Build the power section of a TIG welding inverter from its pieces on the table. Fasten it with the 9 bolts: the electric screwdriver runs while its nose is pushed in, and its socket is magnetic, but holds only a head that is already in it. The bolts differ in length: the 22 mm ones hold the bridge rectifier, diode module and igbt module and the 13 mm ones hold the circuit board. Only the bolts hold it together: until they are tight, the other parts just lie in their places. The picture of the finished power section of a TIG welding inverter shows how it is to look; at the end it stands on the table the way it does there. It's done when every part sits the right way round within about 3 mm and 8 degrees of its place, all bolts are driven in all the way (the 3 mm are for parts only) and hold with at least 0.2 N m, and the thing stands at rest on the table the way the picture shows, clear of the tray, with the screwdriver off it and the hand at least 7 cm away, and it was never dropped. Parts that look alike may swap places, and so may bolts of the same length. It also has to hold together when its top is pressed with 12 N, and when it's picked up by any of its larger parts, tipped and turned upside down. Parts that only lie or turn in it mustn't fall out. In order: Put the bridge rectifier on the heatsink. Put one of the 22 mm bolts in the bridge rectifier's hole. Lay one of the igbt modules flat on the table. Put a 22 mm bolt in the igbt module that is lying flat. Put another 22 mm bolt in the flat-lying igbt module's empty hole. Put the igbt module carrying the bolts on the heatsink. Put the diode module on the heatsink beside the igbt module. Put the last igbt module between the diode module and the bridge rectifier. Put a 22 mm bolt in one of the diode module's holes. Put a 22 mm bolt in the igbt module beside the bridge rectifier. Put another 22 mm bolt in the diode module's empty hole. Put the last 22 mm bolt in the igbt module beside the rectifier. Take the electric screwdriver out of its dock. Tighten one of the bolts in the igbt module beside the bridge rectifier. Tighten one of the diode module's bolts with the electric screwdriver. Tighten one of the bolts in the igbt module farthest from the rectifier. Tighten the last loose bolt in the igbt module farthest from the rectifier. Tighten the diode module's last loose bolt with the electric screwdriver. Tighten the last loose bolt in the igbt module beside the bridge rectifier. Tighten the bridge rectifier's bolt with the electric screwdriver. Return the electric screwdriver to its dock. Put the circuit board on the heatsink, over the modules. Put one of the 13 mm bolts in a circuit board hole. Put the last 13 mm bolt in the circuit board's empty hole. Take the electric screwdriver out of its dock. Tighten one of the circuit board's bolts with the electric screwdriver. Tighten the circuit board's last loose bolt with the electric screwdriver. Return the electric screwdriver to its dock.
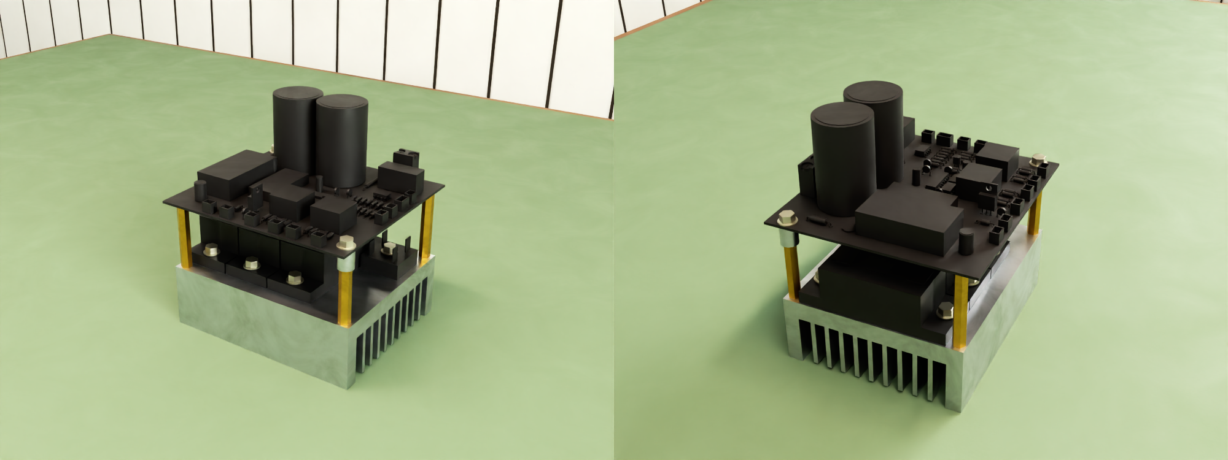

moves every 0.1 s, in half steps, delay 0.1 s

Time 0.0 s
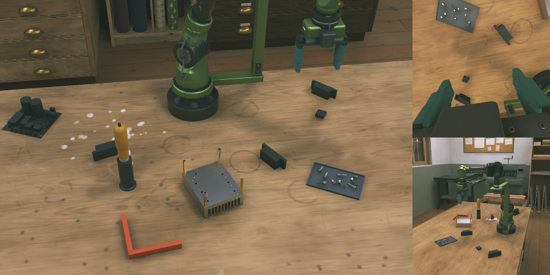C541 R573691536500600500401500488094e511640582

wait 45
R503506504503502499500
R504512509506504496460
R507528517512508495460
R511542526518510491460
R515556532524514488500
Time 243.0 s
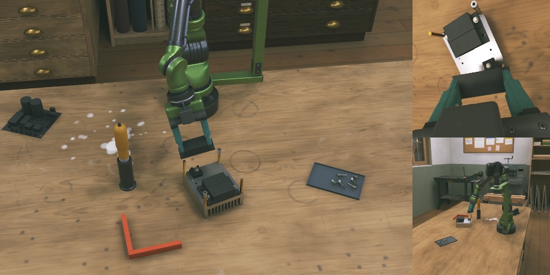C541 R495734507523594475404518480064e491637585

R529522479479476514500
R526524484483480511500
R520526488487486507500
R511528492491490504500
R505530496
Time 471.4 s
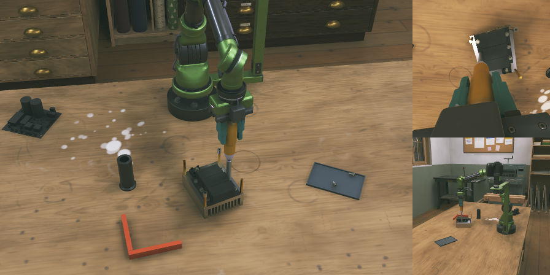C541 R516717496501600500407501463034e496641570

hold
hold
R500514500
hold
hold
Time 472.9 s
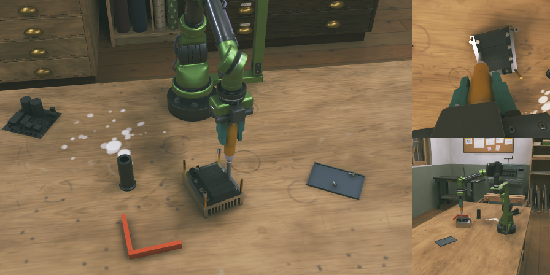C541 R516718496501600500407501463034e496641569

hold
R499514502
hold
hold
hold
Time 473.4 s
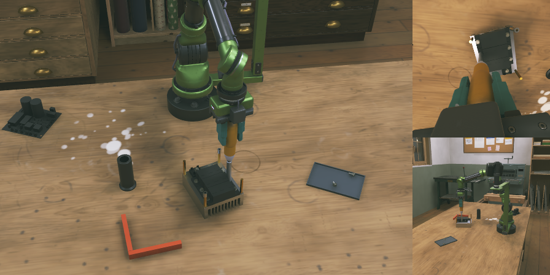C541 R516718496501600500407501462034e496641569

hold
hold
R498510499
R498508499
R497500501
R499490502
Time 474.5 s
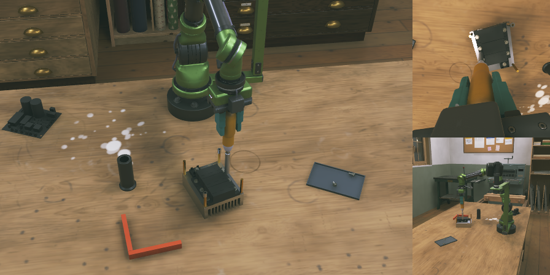C541 R515711498501600500407501463034e496640572

R491482518
R494490512
R497494505
hold
R500498500
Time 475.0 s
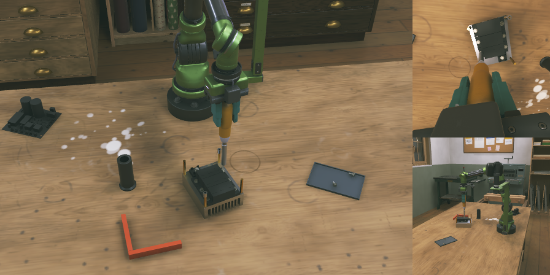C541 R513708502501600500407501463034e495639577

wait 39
R498502504
R496508512
R495514513
R497520510
R498520504
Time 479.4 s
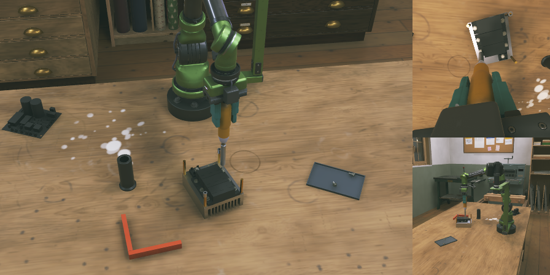C541 R512710504501600500407501463034e494638578

R497516501
R498512499
R498510499
R500506500
R500504500
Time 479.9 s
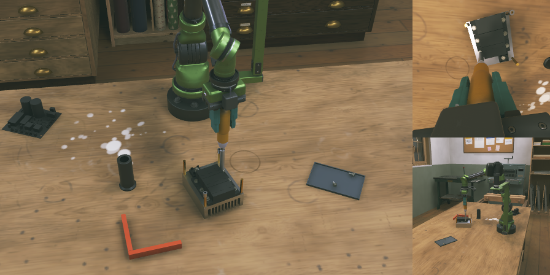C541 R512715504501600500407501463034e494639578

R502502501
R504504502
R505504503
R507502504
hold
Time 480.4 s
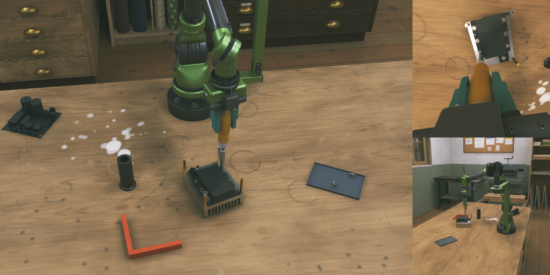C541 R512715504500600500407500463034e495639578

R502502501
R498502499
R495502497
hold
R498500499
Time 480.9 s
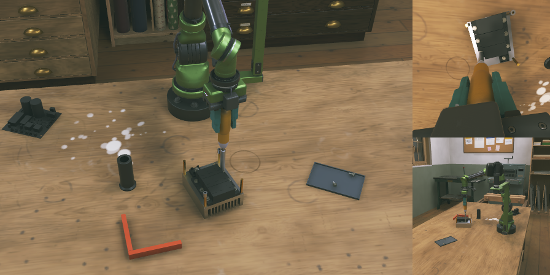C541 R512715504501600500407501463034e495639578

hold
R498502499
hold
R499504502
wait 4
R498508499
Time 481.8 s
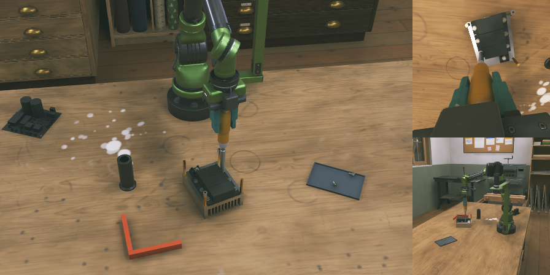C541 R512715504501600500407501463034e494639578

R498510499
R498512499
hold
R499510502
R501512503
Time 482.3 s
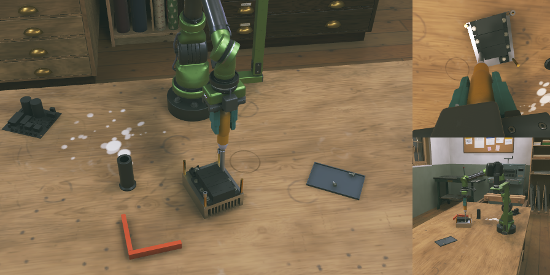C541 R512716504501600500407501463034e494639577

R499510502
hold
R499510502
R499512502
hold
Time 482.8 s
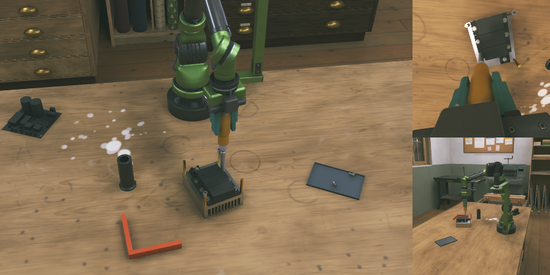C541 R512717504501600500407501463034e495639577

hold
hold
hold
hold
R498510499
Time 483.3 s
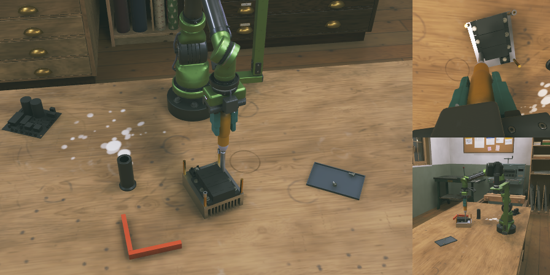C541 R512717504501600500407501463034e495639577

hold
R499510502
R499512502
hold
hold
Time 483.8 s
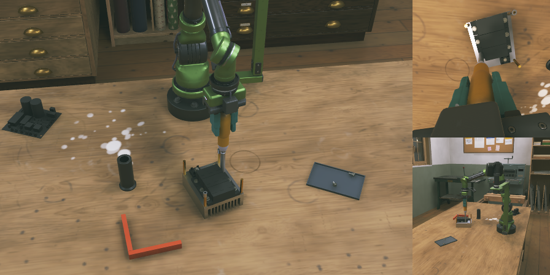C541 R512717504501600500407501463034e495639577

R499512502
hold
R497512501
hold
hold
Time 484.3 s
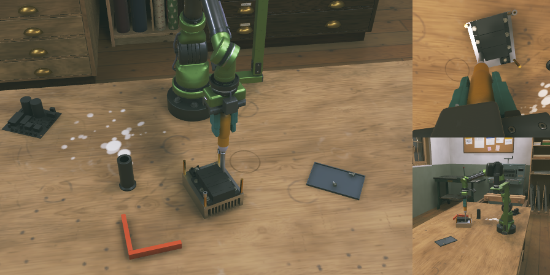C541 R512718504501600500407501463034e495639577

R499512502
hold
R499512502
hold
R497512501
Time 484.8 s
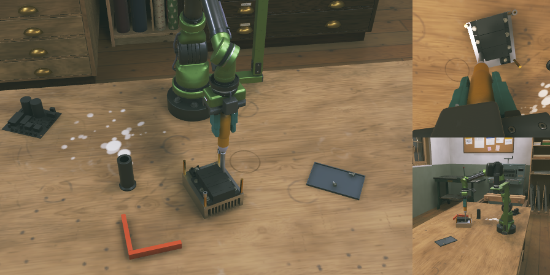C541 R512718504501600500407501463034e495639577

hold
R499514502
hold
hold
hold
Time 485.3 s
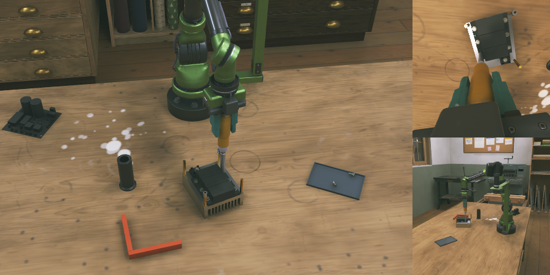C541 R512718504501600500407501463034e495639577

hold
hold
hold
hold
hold
